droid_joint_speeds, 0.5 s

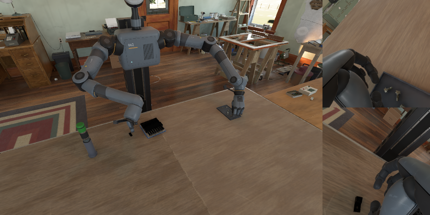R joints 49 48 -59 90 98 -104 -121, 472 -199 46, 0 -1 -100, -99 16 0, 10, tips 17 28 107, 26 66 109, 6 43 75, -13 40 67. L joints 45 76 -69 71 123 -33 -47, 595 480 24, 0 -1 -100, -87 49 0, 5, tips 17 -31 108, 25 -61 109, 6 -44 75, -13 -40 67. Torso joints 645. Base. Camera 1181 -288 722, -74 30 -60, 38 92 -2

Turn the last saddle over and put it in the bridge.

[0.01, -0.05, -0.10, -0.06, -0.06, 0.02, -0.18, 0.89, 0.000, 0.000, 0.000, 0.000, 0.000, 0.000, 0.000, 0.000, 0.000, 0.000, 0.000, 0.000, 0.00, 0.00, 0.00, 0.00, 0.00, 0.00, 0.00, 0.95, 0.000, 0.000, 0.000, 0.000, 0.000, 0.000, 0.000, 0.000, 0.000, 0.000, 0.000, 0.000, 0.002, 0.000, 0.000, 0.000]
